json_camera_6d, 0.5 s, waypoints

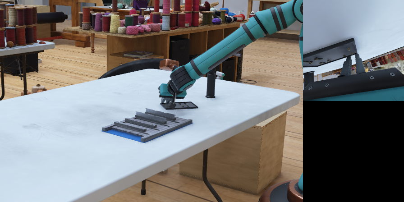R 62 -3 2215, -29 40 87, -96 -7 -29, 13. Base. Camera 572, 2 -97 -25
{"arm": {"position": [0.062, -0.003, 2.215], "rotation": [0.055, 0.914, -0.401, -0.956, -0.068, -0.287], "gripper": 0.013}, "base": [0.000, 0.000, 0.000]}

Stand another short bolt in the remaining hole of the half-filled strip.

{"arm": {"position": [0.062, 0.002, 2.215], "rotation": [0.057, 0.913, -0.403, -0.956, -0.067, -0.286], "gripper": 0.013}, "base": [0.000, 0.000, 0.000]}
